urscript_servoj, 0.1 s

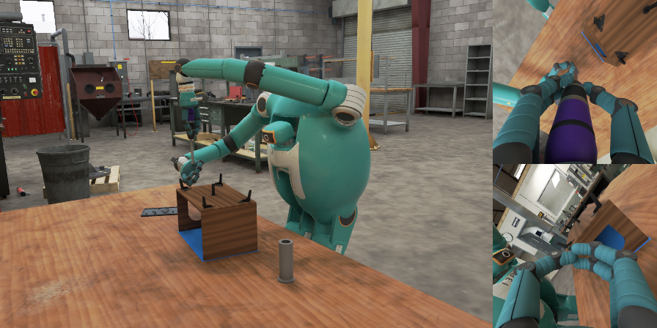R joints 13 54 -18 95 -34 62 -136, 398 -195 939, 17 98 0, 62 -11 -77, 0, tips 0 -4 128, 12 4 129, -12 4 130. L joints 127 -2 -85 37 -58 97 103, 404 -197 1109, -7 5 -100, 79 61 -2, 18, tips 0 20 144, 12 -10 145, -12 -20 146. Torso joints 485. Base. Camera 1099 1338 1319, -51 -84 -20, -85 52 -3
servoj([0.2284, 0.9485, -0.3059, 1.6651, -0.5859, 1.0758, -2.3759]) # right
rq_move(255) # right
set_thumb([0.000, -0.004, 0.128]) # right
set_index([0.012, 0.004, 0.129]) # right
set_middle([-0.012, 0.004, 0.130]) # right
servoj([2.2219, -0.0399, -1.4867, 0.6441, -1.0085, 1.6998, 1.7972]) # left
rq_move(219) # left
set_thumb([0.000, 0.020, 0.144]) # left
set_index([0.012, -0.010, 0.145]) # left
set_middle([-0.012, -0.020, 0.146]) # left
set_torso([0.485])
set_base([0.000, 0.000, 0.0000])

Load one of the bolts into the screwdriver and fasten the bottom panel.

servoj([0.2296, 0.9430, -0.3065, 1.6583, -0.5820, 1.0805, -2.3760]) # right
set_thumb([0.000, -0.002, 0.127]) # right
set_index([0.012, 0.002, 0.128]) # right
set_middle([-0.012, 0.001, 0.129]) # right
servoj([2.2032, -0.0544, -1.4981, 0.6434, -1.0124, 1.6765, 1.8360]) # left
rq_move(249) # left
set_thumb([0.000, -0.010, 0.129]) # left
set_index([0.012, 0.001, 0.141]) # left
set_middle([-0.012, 0.012, 0.129]) # left
